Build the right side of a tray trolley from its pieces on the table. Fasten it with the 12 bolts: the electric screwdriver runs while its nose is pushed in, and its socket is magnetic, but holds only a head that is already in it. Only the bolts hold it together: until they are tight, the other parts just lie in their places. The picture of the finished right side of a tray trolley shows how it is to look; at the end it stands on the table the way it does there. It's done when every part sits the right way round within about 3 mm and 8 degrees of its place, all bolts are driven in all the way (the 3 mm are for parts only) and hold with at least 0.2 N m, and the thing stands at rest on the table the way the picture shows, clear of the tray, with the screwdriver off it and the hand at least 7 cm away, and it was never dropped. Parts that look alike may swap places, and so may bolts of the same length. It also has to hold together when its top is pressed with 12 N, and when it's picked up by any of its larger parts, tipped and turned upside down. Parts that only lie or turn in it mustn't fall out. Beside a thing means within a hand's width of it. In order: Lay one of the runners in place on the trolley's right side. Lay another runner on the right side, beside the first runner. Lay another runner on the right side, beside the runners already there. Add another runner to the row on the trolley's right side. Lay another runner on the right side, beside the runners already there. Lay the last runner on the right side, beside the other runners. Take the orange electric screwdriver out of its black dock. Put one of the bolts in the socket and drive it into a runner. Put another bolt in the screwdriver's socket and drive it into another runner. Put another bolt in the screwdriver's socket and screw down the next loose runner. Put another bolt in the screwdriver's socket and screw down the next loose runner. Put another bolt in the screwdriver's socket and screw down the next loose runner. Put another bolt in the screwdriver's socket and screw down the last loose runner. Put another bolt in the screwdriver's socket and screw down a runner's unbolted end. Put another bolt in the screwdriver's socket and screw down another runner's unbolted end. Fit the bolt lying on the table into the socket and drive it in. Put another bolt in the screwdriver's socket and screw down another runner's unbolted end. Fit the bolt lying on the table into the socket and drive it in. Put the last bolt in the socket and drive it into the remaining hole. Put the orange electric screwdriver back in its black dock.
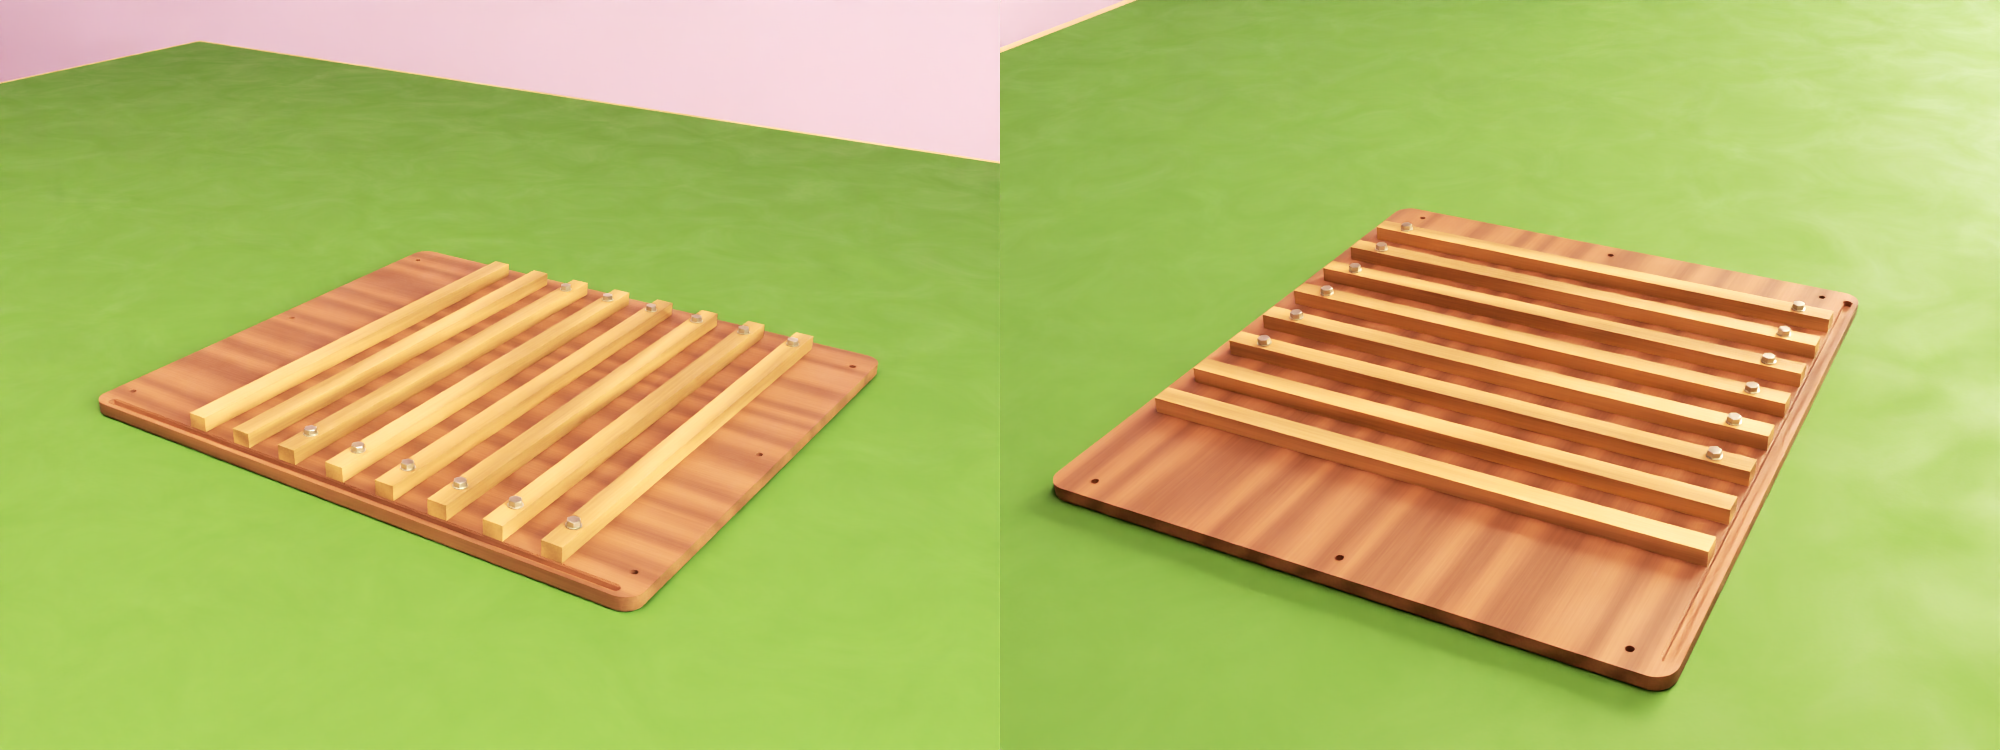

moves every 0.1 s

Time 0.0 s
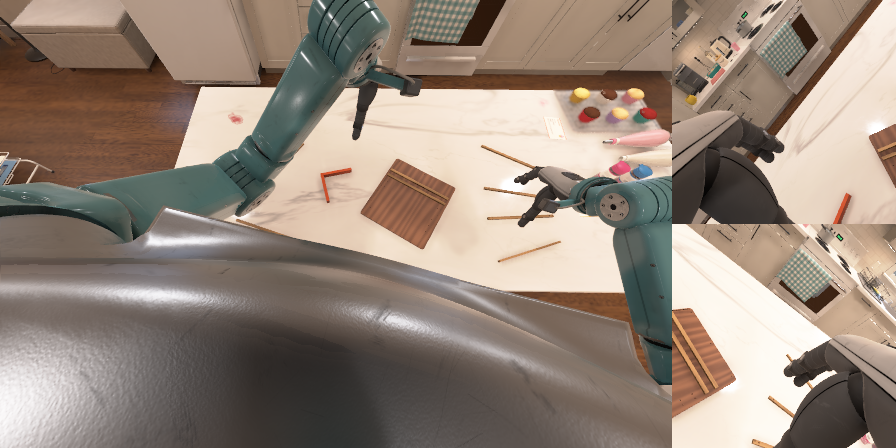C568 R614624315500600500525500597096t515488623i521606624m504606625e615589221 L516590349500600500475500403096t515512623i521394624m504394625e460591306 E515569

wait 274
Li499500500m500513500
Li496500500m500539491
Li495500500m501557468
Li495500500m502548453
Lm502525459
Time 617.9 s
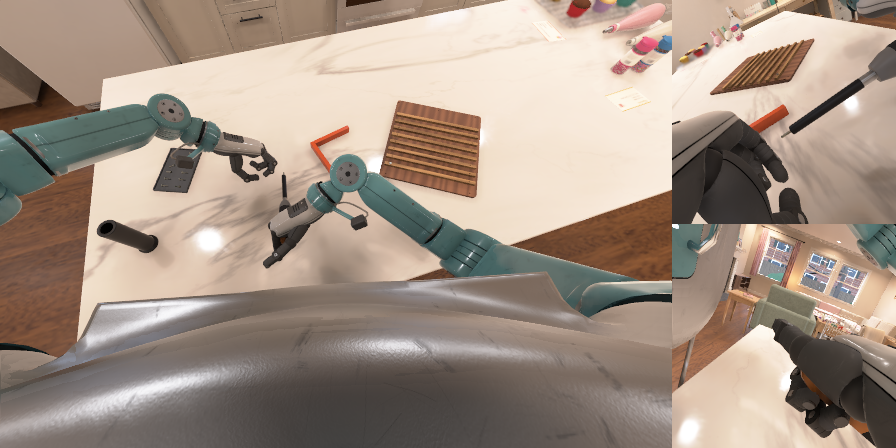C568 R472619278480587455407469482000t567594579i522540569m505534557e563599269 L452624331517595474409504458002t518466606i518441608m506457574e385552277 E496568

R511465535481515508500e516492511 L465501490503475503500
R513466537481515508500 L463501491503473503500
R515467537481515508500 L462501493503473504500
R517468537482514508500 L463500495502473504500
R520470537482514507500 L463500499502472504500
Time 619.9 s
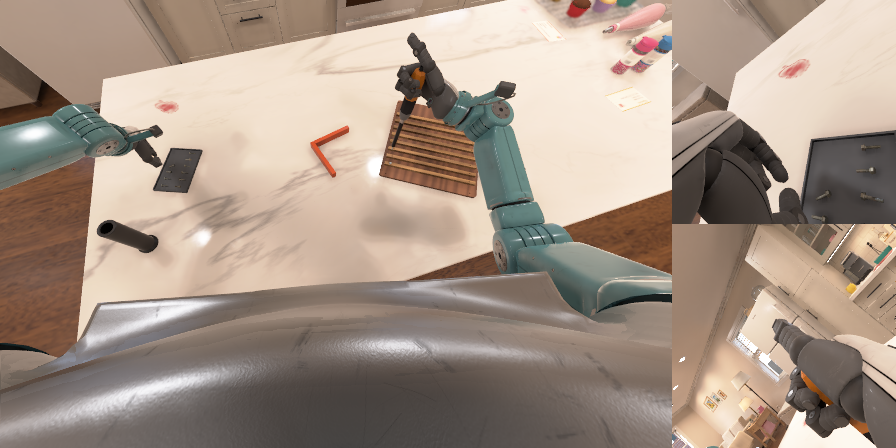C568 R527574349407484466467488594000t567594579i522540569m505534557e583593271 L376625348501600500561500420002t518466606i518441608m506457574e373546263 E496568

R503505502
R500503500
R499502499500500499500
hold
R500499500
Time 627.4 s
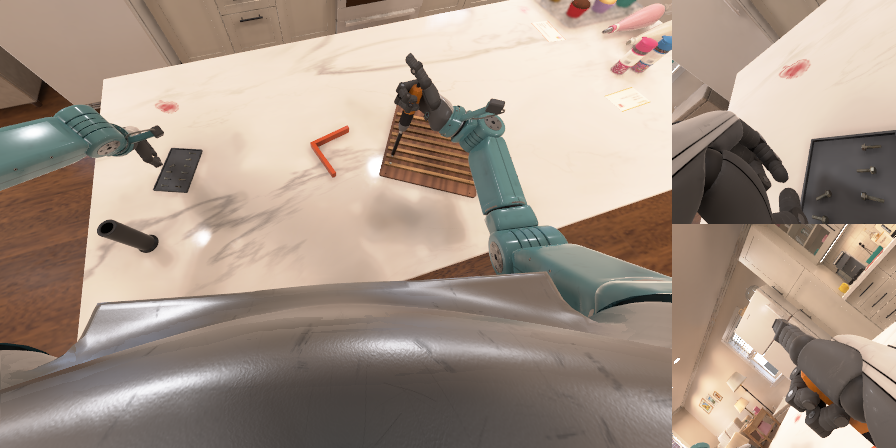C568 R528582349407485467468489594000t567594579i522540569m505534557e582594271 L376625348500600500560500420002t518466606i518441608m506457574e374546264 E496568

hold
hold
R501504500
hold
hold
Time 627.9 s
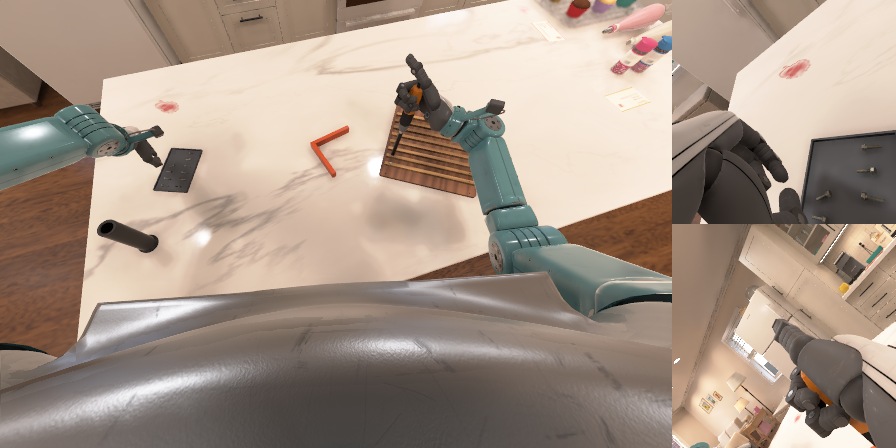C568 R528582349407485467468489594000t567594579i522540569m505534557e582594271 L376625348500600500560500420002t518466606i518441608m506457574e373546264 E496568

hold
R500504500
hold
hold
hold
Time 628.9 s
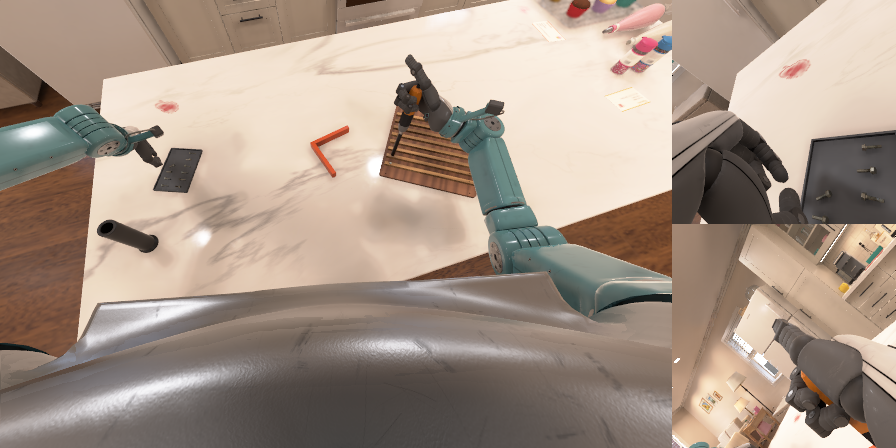C568 R528583349407485467468489594000t567594579i522540569m505534557e582594271 L376625348500600500560500420002t518466606i518441608m506457574e373546264 E496568

hold
hold
R500504501
hold
R500504500
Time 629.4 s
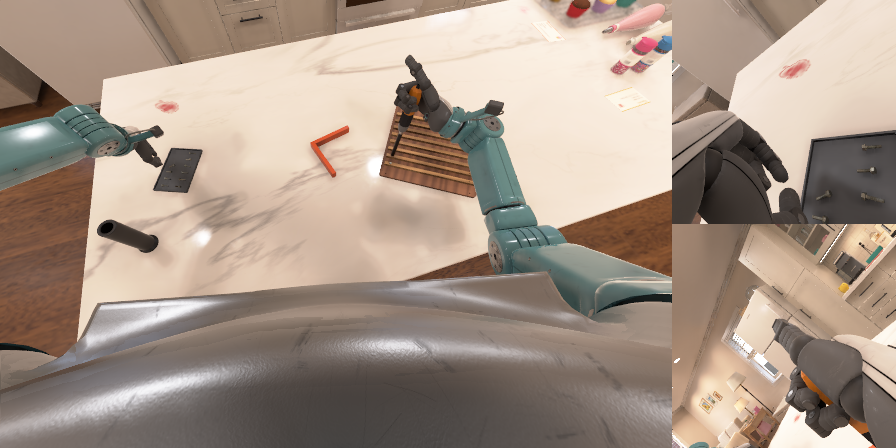C568 R528583349407485467468489594000t567594579i522540569m505534557e581594271 L376625348500600500560500420002t518466606i518441608m506457574e374546264 E496568

hold
hold
hold
hold
R501504500
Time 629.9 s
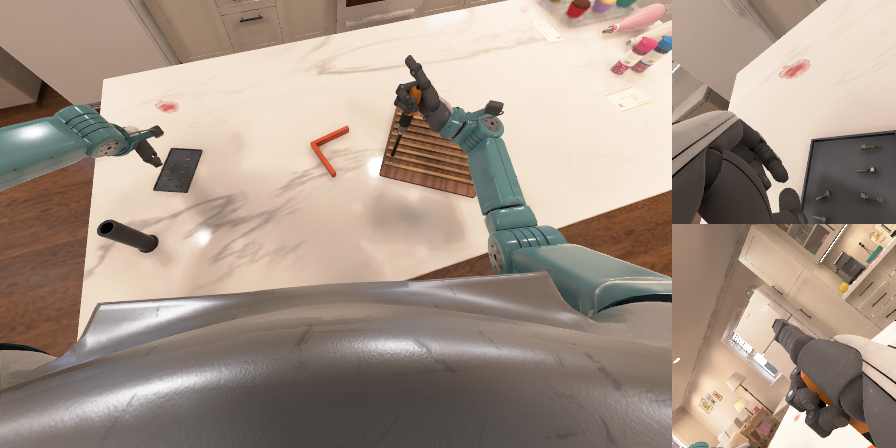C568 R528583349407485467468489594000t567594579i522540569m505534557e581594271 L376625348500600500560500420002t518466606i518441608m506457574e373546264 E496568

hold
hold
R500504500
hold
hold
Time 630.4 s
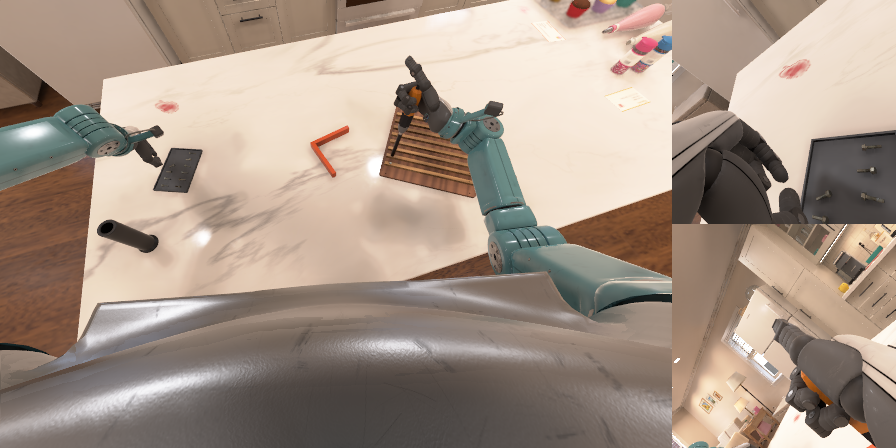C568 R528583349407485467468489594000t567594579i522540569m505534557e581594271 L376625348500600500560500420002t518466606i518441608m506457574e373546264 E496568

hold
hold
hold
hold
Re464509502
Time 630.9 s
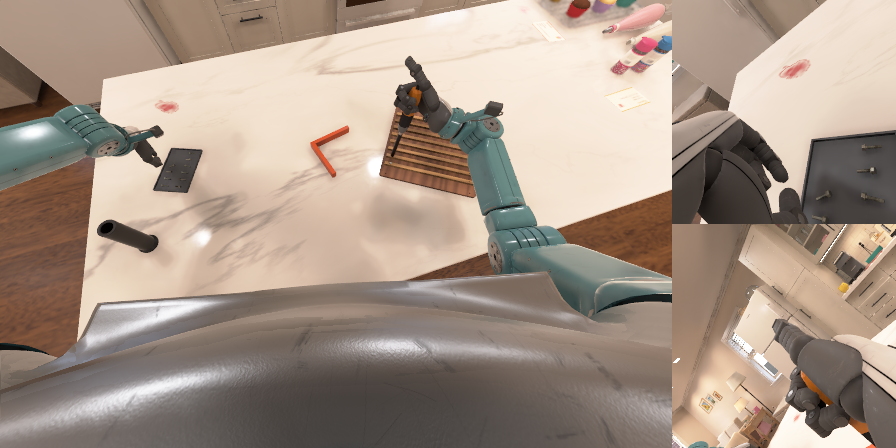C568 R528583349407485467468489594000t567594579i522540569m505534557e581594271 L376625348500600500560500420002t518466606i518441608m506457574e373546264 E496568

hold
R499505500
Ri501502494
Ri501502494
Ri500502494
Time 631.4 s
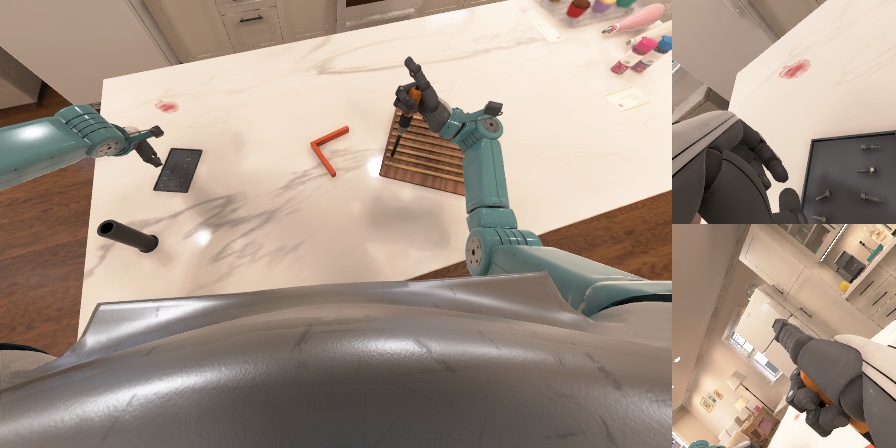C568 R528584349407485466468489594000t567594579i522539568m505534557e572596272 L376625348500600500560500420002t518466606i518441608m506457574e373546264 E496568

R501504501
hold
hold
hold
hold
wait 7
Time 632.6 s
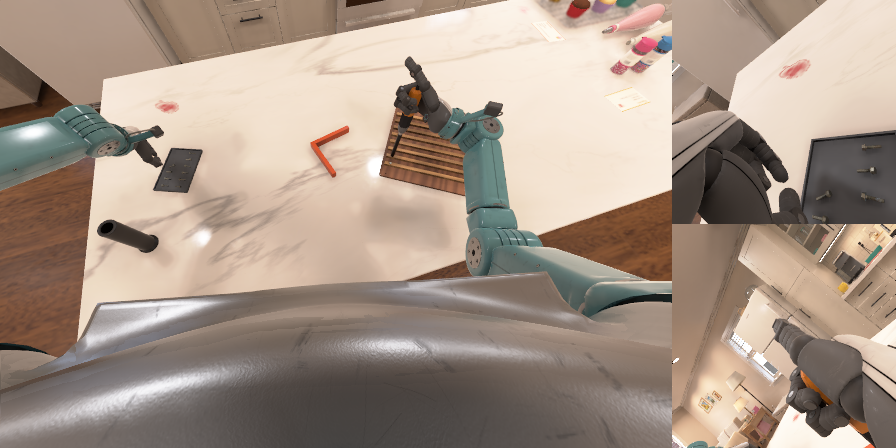C568 R528584349407485467468489594000t567594579i522539567m505534557e573596272 L376625348500600500560500420002t518466606i518441608m506457574e374546264 E496568

Re495501501
hold
R500502500
R501500499e503500499
R505499494503500503500e507501495
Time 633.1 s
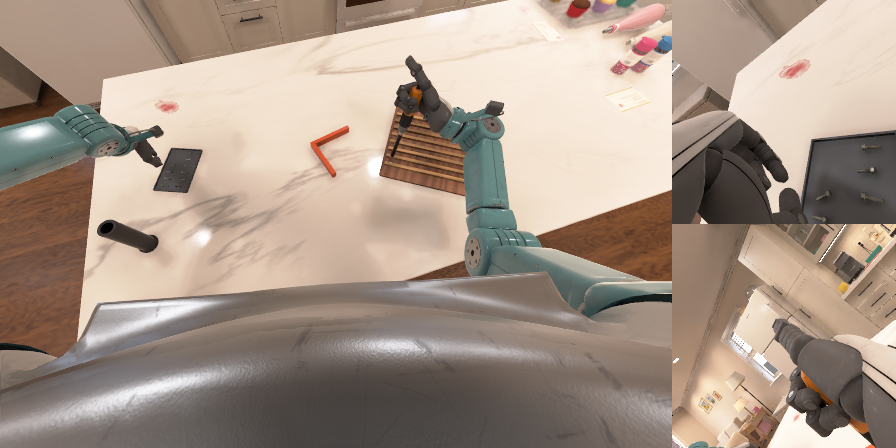C568 R528583349407485467468489594000t567594579i522539567m505534557e572597271 L376625348500600500560500420002t518466606i518441608m506457574e374546264 E496568

R509500487507500506500
R513502482511500509500e504505489
R515503479513499510500
R517505477513499510500e503504491
R516507477514500510500
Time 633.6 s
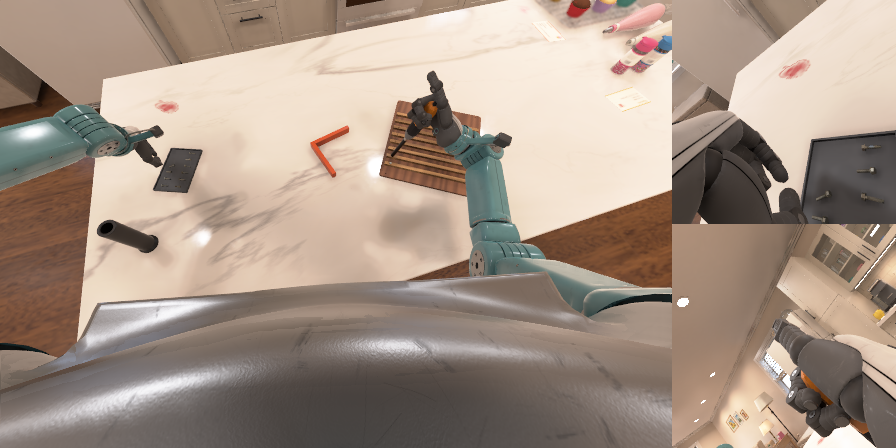C568 R535583339410479463471467590000t567594579i522539567m505534557e574599266 L376625348500600500560500420002t518466606i518441608m506457574e373546263 E496568

R513507481512500508500
R509506487508499506500e501501498
R506501492504499504500
R503496496
R502489497
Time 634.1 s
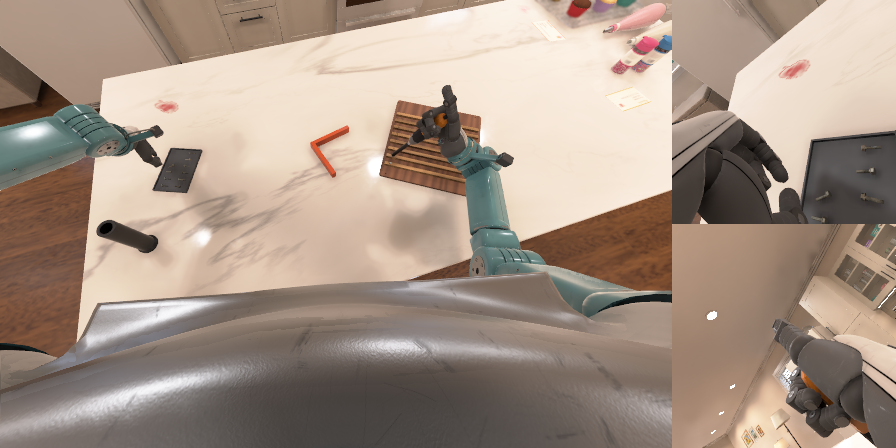C568 R539585333412476460475454585000t567594579i522539567m505534556e574600263 L376625348500600500560500420002t518466606i518441608m506457574e373546263 E496568

R502483497
R501481498
R500482499501500500500
R500488500
R500495500
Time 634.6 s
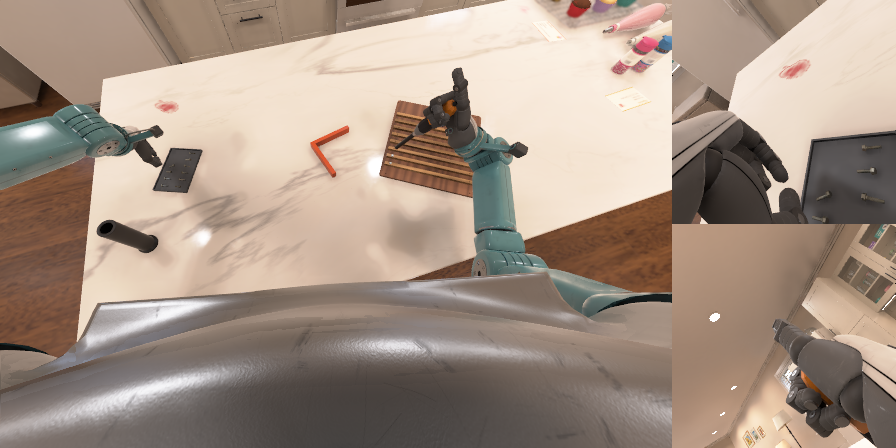C568 R540576332412476460474453585000t567594579i522539567m505534556e575600262 L376625348500600500560500420002t518466606i518441608m506457574e373546263 E496568

hold
hold
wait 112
L501503501
L504507501501499501500
L507512502503498503500
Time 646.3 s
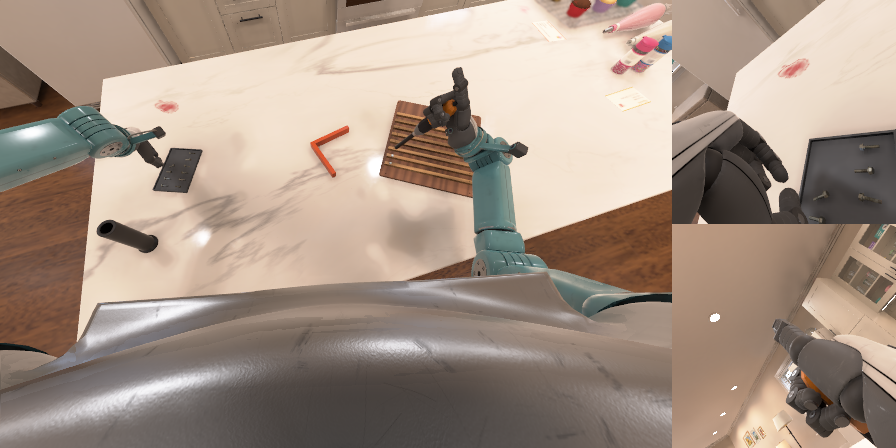C568 R540576332412476460475453585000t567594579i522539567m505534556e575600262 L377627348500600501561501421002t518466606i518441608m506457574e374547264 E496568

L508516502504498503500
L507517501503498503500
L504515501502499502500
L502511500
L500509500
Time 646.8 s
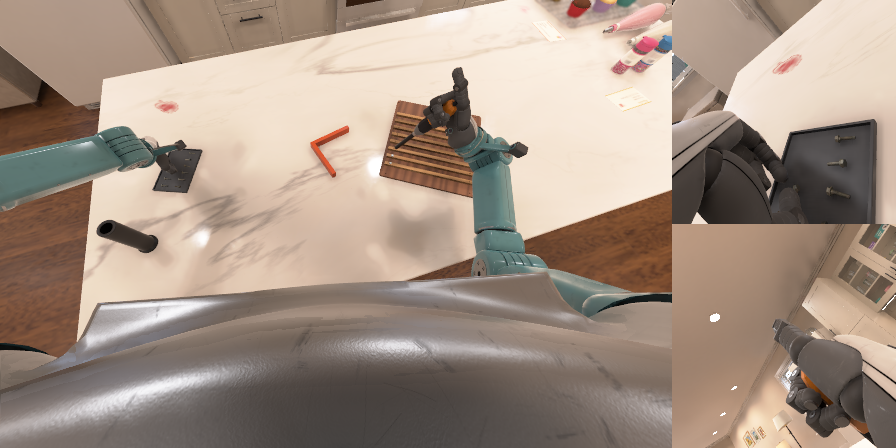C568 R540576332412476460475453585000t567594579i522539567m505534556e575600262 L380634349495600505563507422002t518466606i518441608m506457574e377552266 E496568

L500506500
L500504500
L500502500
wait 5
Lt499500501
hold
hold
hold
Lt500500501
hold
hold
hold
hold
Lt500501501
hold
hold
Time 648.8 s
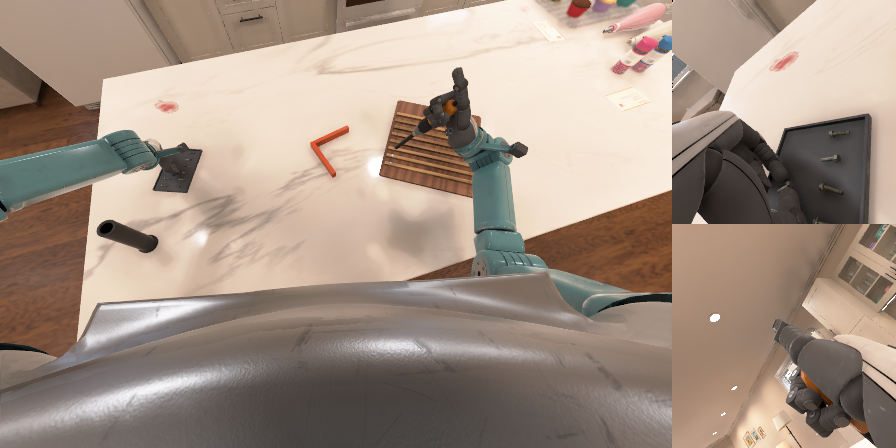C568 R540576332412475460475453585000t567594579i522539567m505534556e575600262 L380636349496600505563507422001t517465606i518441608m506457574e377553267 E496568

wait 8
Lt500502501
hold
hold
Lt500501500
hold
hold
hold
hold
hold
Lt500501501
hold
hold
hold
L500502500
hold
Lt500502502
hold
hold
hold
hold
Lt500501501i500501500
Lt500496501i501505500
Lt500496500
Li500505500
L499502500t500498500i500505499
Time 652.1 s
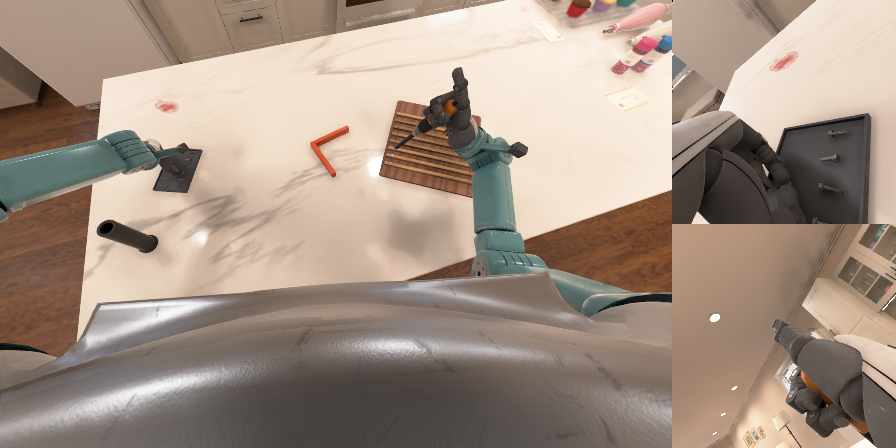C568 R540576332412475460475453585000t567594579i522539567m505534556e575600262 L380636349496600505563507422000t517462606i519445608m506457574e377553267 E496568

Lt500501499i500501499
Lt501499498i501503498m500500498
Lt500498499i500503499m500500497
Lm500500497
L500501500t500497499i500503499m500500497
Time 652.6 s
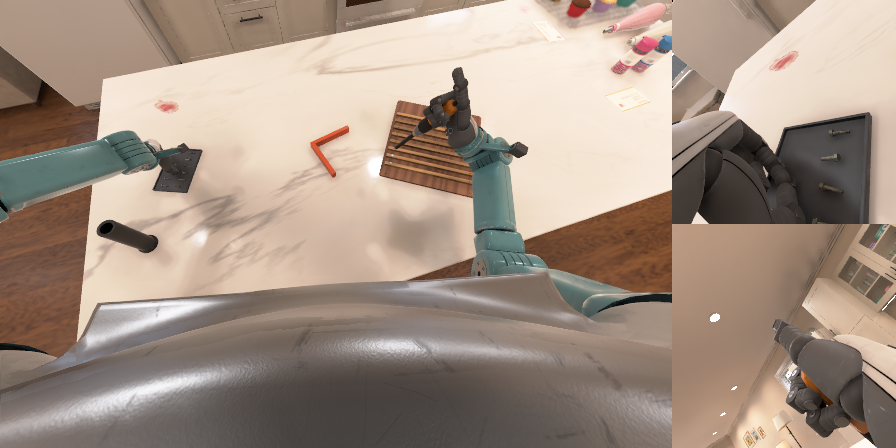C568 R540576332412475460475453585000t567594579i522539567m505534556e575600262 L380636349495600505563507422000t518462605i519448607m506457572e377553267 E496568

Lt501496499i501504498m500500497
L500501500m500500497
L500499500m500500497
L500495500t500498500i500503499m500500497e499494501
L500491500m500499498
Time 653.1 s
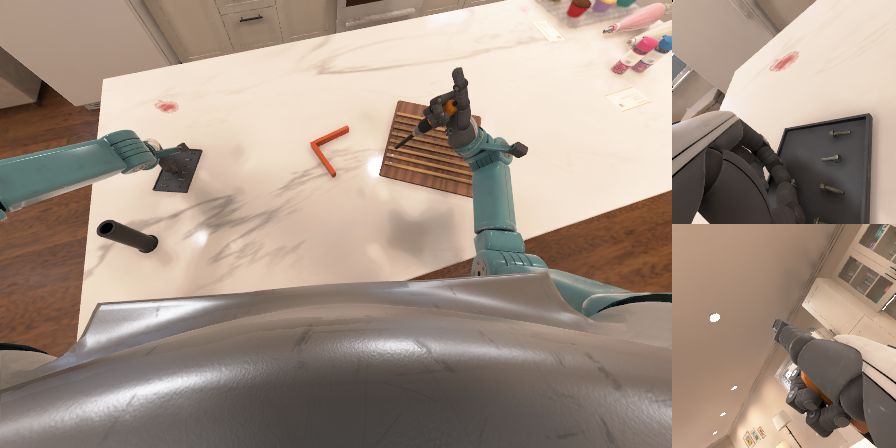C568 R540576332412475460475453585000t567594579i522539567m505534556e575600262 L380636349495600505563507422000t518461605i519448607m507457567e377552267 E496568

L500486500
L500484500t500497499i501504498
L500484501
L500487500
L500492499t501495498i501505497m500500499
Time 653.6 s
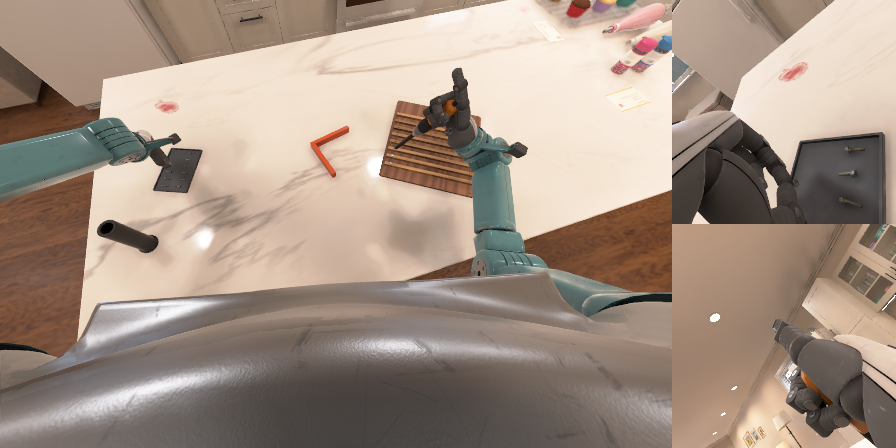C568 R540576332412475460475453585000t567594579i522539567m505534556e575600262 L380629349495600505563507422000t518461606i520449608m507456566e375549265 E496568

hold
L500499501m500500498
Lt500495497
L500500500i500506496m500499498
hold
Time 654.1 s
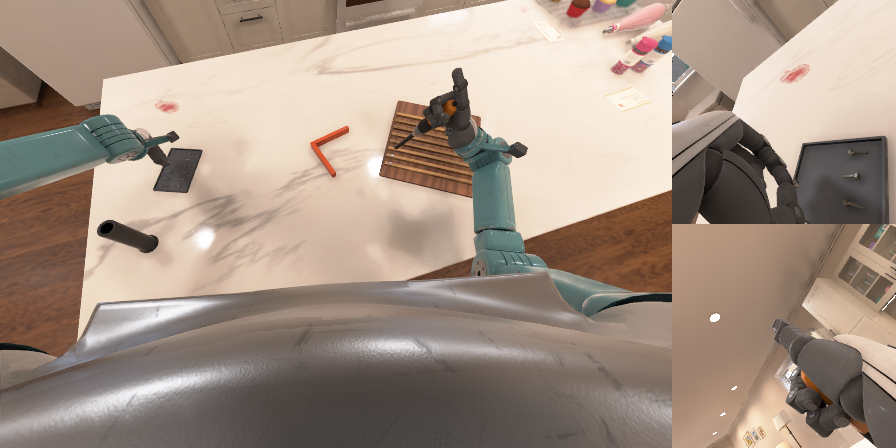C568 R540576332412475460475453585000t567594579i522539567m505534556e575600262 L380627349495600505563507422000t518461606i519449608m507455564e375548265 E496568

hold
hold
hold
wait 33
R500499500500500500500
R497498504498501500500 L503500501
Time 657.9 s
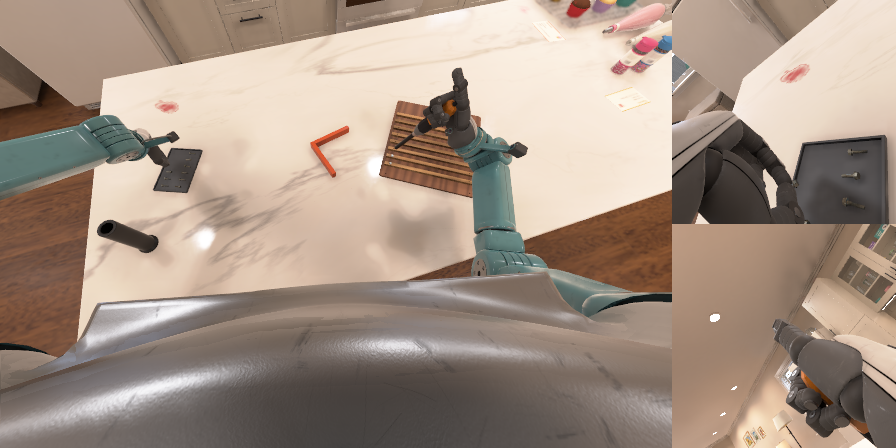C568 R540576332412475460475453585000t567594579i522539567m505534556e575600262 L380628349495600505563507422000t518461606i519449608m507455563e375548265 E496568

R494496508495502500500 L506499501501499499500
R489492515490503500500 L512499502
R484489522485505501500e497502498 L516499503501499499500
R480487530480507501500e500501498 L522499505501498498500t501495498
R478488535476508501500 L525499506501498497500
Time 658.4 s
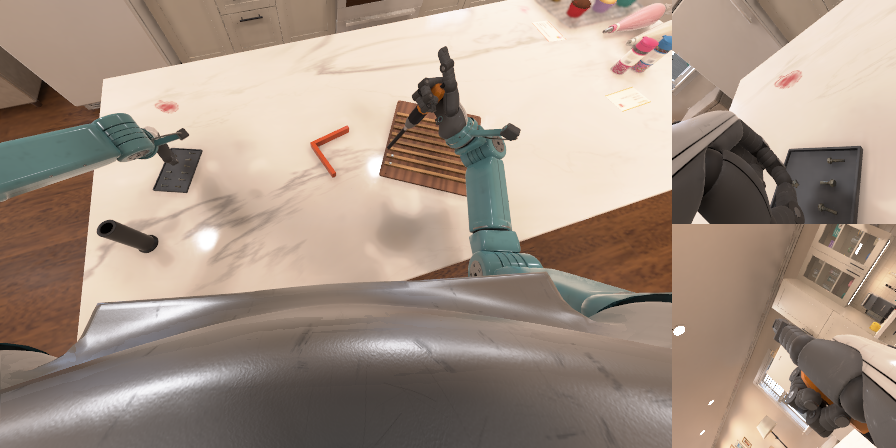C568 R533571342410466473481473595000t567594579i522539567m505534556e574601262 L387627350497600507565507424000t518461606i519449608m507455563e377549267 E496568

R477491539474509502500 L528499506501498497500
R477494541473510502500 L528499505501498498500e509502512
R478499542472511501500e507494511 L528499505502498498500
R480504542472511501500 L528498504502498497500
R481510538473510502500 L527499503501498497500
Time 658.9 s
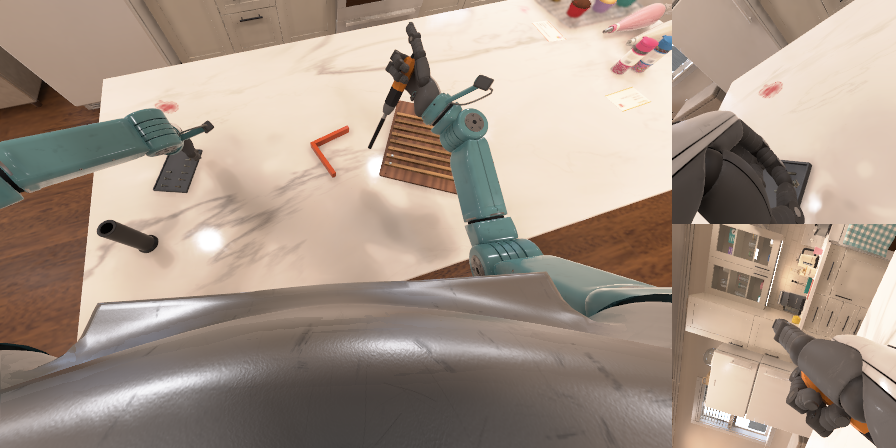C568 R521570366410457507497522597000t566594579i522539567m505534556e575598267 L402626353502600510568506427000t518461606i519449608m507455563e381551273 E496568

R483513534474509501500 L526499502501498498500
R485517531474509501500e512484521 L525499501502498498500
R487521530475509501500e492491518 L525499500502498498500
R486526528474510501500 L525499499501498498500
R486532527472510501500e471496514 L525499499501498498500
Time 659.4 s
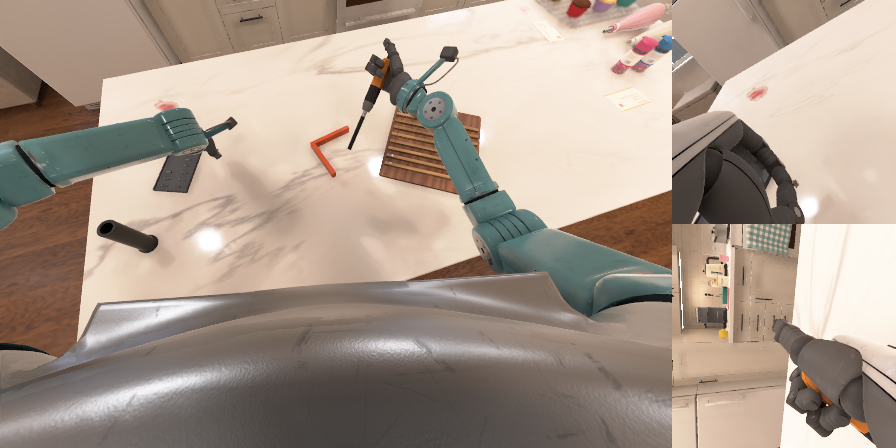C568 R514578382414463536508560580000t566594579i522539567m505535557e573593277 L415626353505599512570505429000t518461606i519449608m507455563e386554277 E496568

R487536524471510501500e476492517 L527499498502499497500
R487539519471510501500e478490517 L528499496502498497500
R488538515473510501500 L528499495501498498500
R490533511476508501500 L527498495501498498500e511502509
R493527507481506501500 L527498494502498498500
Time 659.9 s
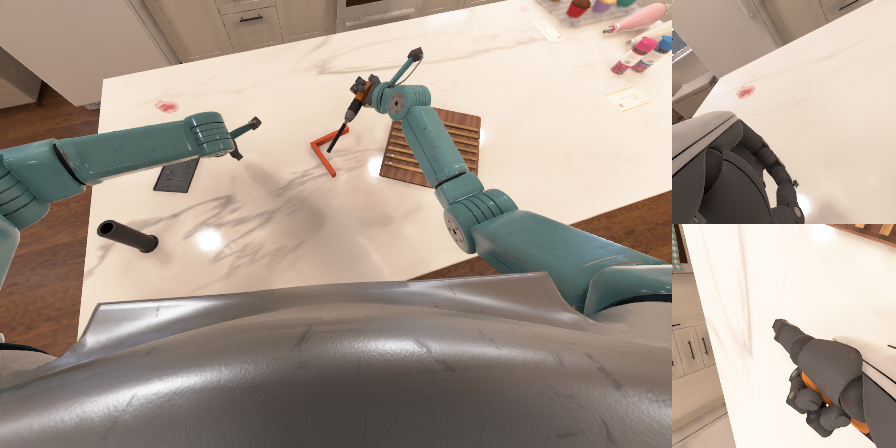C568 R507601394425488565516592535000t566594579i522539566m505534556e561588285 L431625351510598515573503432000t518461606i519449608m507455563e391557282 E496568

R496518504487505500500i501503494 L528498494502498498500
R497511501492503500500 L528499492502498498500
L527499491501498498500
L527499490501499498500
L527499490502498498500e513505507
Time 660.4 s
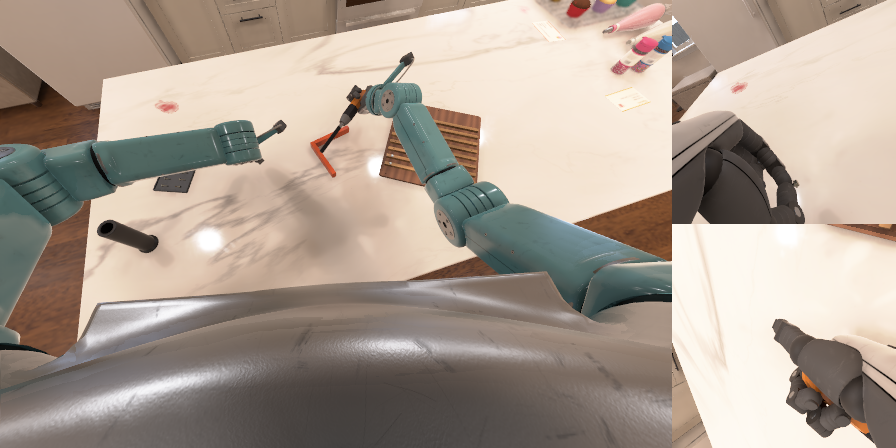C568 R506607395428496569516596523000t566594579i522538566m505534556e557587287 L446624347513597519576503435000t518461606i519449608m507455563e398560285 E496568

R500499500498500500500 L527499489502498498500
L527499489502498498500
L527500489501498498500
L526500488501498498500
R500500500 L526499487502498498500e516506505
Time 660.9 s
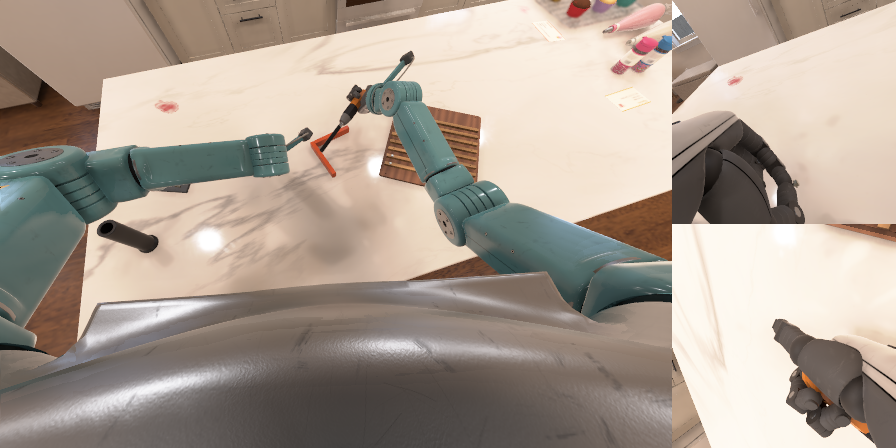C568 R506606395428496569516596522000t566594579i522538566m505534556e557586287 L461624341516596523578502438000t518461606i519449608m507455563e407565288 E496568

L526499487502499498500
L526498487502499498500
L525499486502498498500
L524499487501498498500
L521499489501499499500
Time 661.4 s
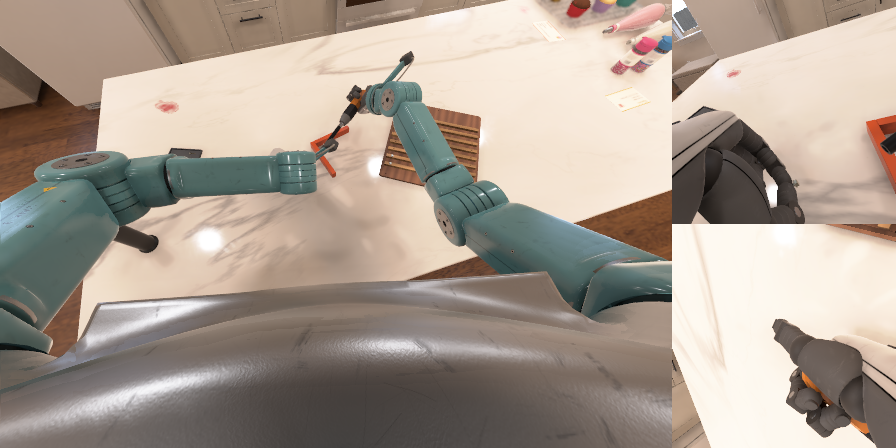C568 R506607395428496569516596522000t566594579i522538566m505534556e557586287 L474623334519595526580501440000t518461606i519449608m507455563e416569290 E496568

L516499492501499499500e513503503
L510500494
L506500497
hold
hold
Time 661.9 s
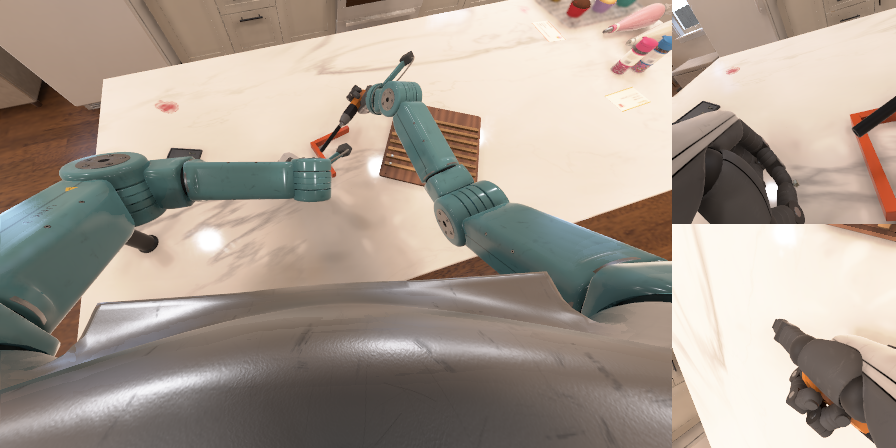C568 R506607395428496569516596522000t566594579i522538566m505534556e557586287 L480623331519594528581501441000t518461606i519449608m507455563e420570290 E496568

hold
hold
hold
hold
hold
hold
hold
hold
Lt500495497
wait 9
R500500499499500499500
R499502497497501497500 Li501505497
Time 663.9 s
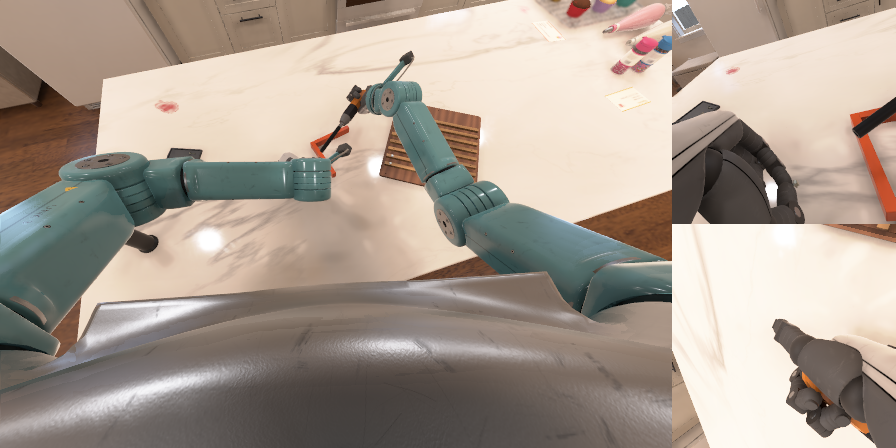C568 R506607395428498569517596521000t566594579i522538566m505534556e557586287 L479623331519594527581500441000t518461606i519449608m507455563e420570290 E496568

R498506494494502493500
R497510491490503488500
R496513488487504485500
R495514486486505483500
R495514486486505482500e488489509
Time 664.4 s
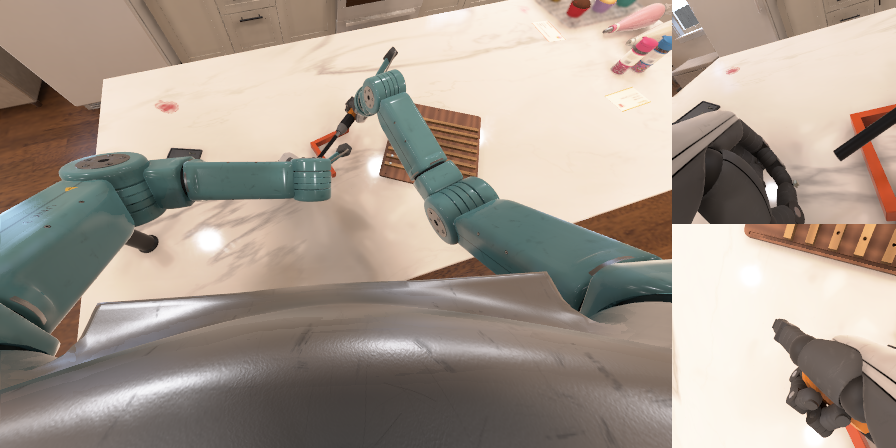C568 R504615389436528571541591501000t566594579i522538566m505534556e552585288 L479623331519594527581501441000t518461606i519449608m507455563e420570290 E496568

R494513486487504484500e491487512
R495511487489503488500e494488510
R494507488493502492500
R494503490496501496500e498497502
R495502493
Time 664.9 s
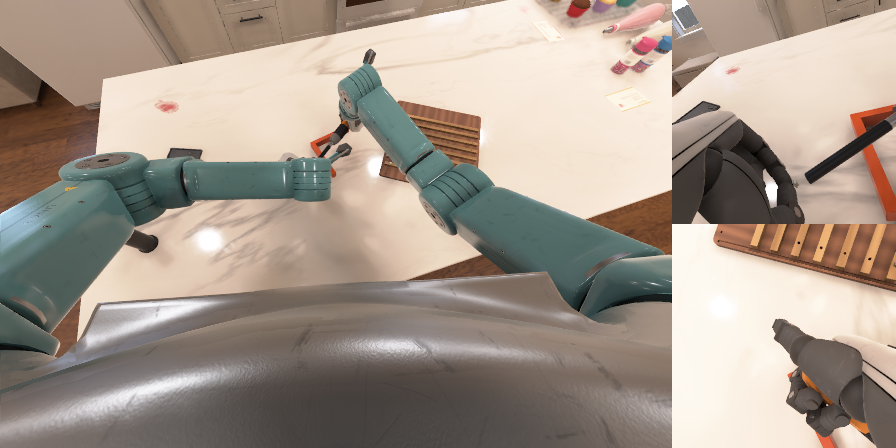C568 R501620383445547569555583487000t567594579i522539566m505535556e549581291 L480623331519594527581500441000t518461606i519449608m507455563e420570290 E496568

R497501497
hold
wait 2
Lt501494497
hold
hold
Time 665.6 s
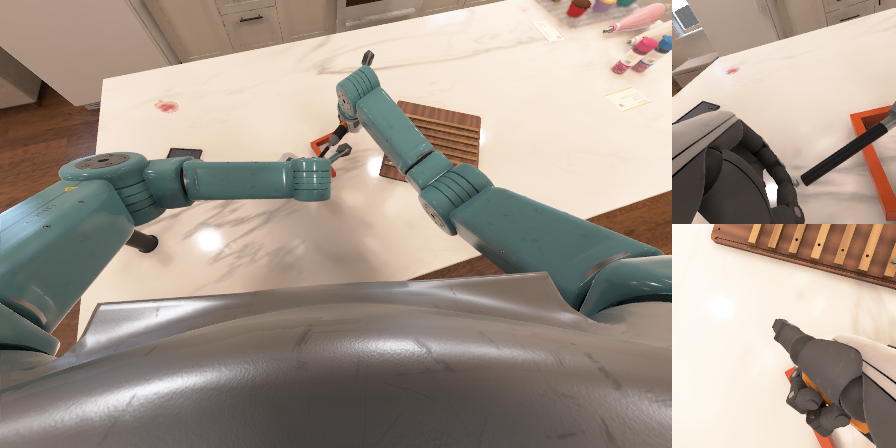C568 R501620382445547569555583487000t567594579i522539566m505535556e549581291 L479623331519594527581500441000t518461606i519449608m507455563e420570290 E496568

hold
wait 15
L500501500501499500500
L500502501
L501503501500499500500
L501504501
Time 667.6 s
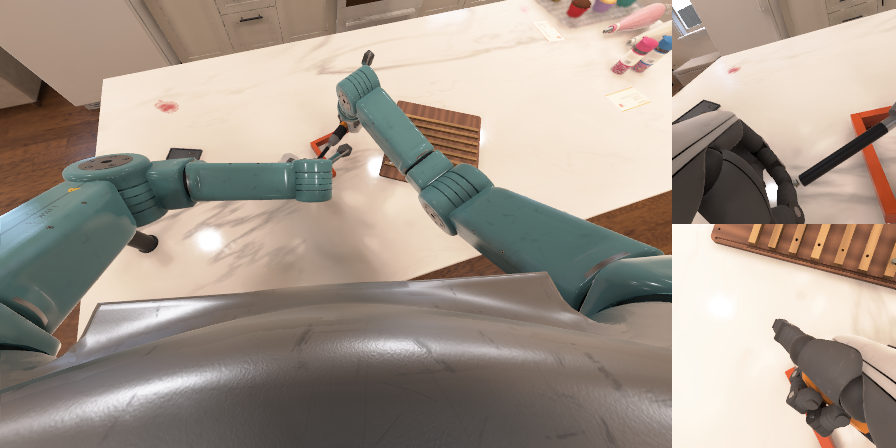C568 R501620382445547569555583487000t567594579i522539566m505535556e549581291 L480624332519594528582501442000t518461606i519449608m507455563e421571290 E496568

L501502501
L501500501
L501499501
hold
L500499501
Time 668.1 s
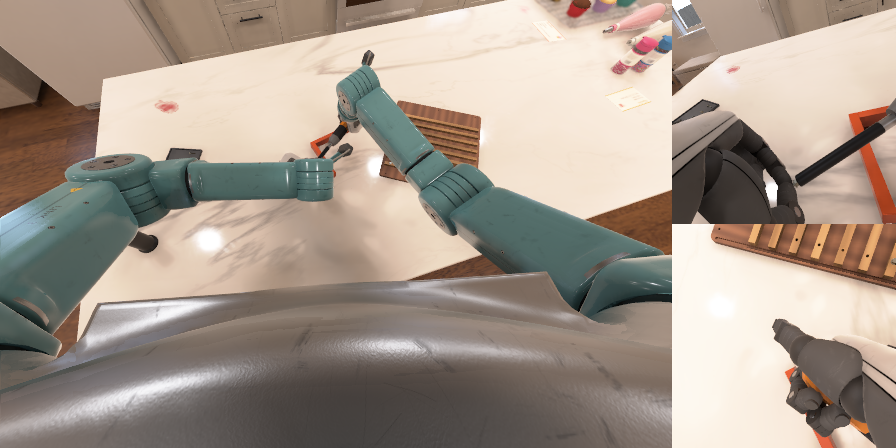C568 R501620382445547569555583487000t567594579i522539566m505535556e549581291 L480624332519594528582501442000t518461606i519449608m507455563e421571290 E496568

hold
L501498500500499501500
L501498500501499502500
L501499500
L500501500501500501500t501494496
